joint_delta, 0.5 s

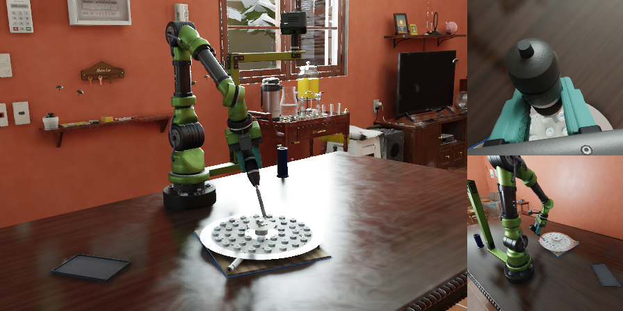R joints -3 -4 -5 133 2 72 -1, 237 62 911, -11 34 -93, 57 79 22, 36. Camera 1256 -786 1228, -77 60 -21, 62 79 -3

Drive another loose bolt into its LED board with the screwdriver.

R502505498497501499496490
